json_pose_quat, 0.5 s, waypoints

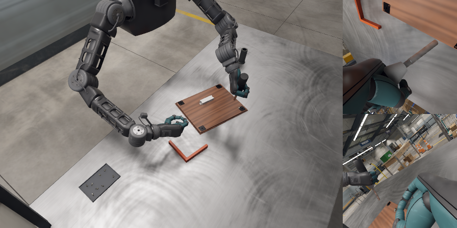R 502 -279 137, -26 93 -25, 96 27 1, 0, tips 18 39 106, 20 51 108, 7 45 63, -10 43 56. L 670 4 191, 89 34 -31, -10 80 58, 0, tips 36 -62 103, 20 -35 73, 6 -34 72, -9 -30 68. Base. Camera 936 -801 962, -45 47 -76, 72 69 0
{"right": {"position": [0.502, -0.279, 0.137], "rotation": [0.486, -0.473, -0.633, -0.372], "gripper": 0.000, "thumb": [0.018, 0.039, 0.106], "index": [0.020, 0.051, 0.108], "middle": [0.007, 0.045, 0.063], "ring": [-0.010, 0.043, 0.056]}, "left": {"position": [0.670, 0.004, 0.191], "rotation": [0.512, 0.119, 0.800, 0.289], "gripper": 0.000, "thumb": [0.036, -0.062, 0.103], "index": [0.020, -0.035, 0.073], "middle": [0.006, -0.034, 0.072], "ring": [-0.009, -0.030, 0.068]}, "base": [0.000, 0.000, 0.000]}

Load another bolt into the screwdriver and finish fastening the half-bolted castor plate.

{"right": {"position": [0.531, -0.159, 0.159], "rotation": [0.586, -0.399, -0.550, -0.442], "thumb": [0.018, 0.043, 0.104], "index": [0.020, 0.047, 0.105], "ring": [-0.010, 0.042, 0.056]}, "left": {"position": [0.629, -0.031, 0.271], "rotation": [0.555, 0.048, 0.795, 0.239], "thumb": [0.033, -0.074, 0.097], "index": [0.021, -0.042, 0.052], "middle": [0.005, -0.044, 0.050], "ring": [-0.009, -0.042, 0.046]}}
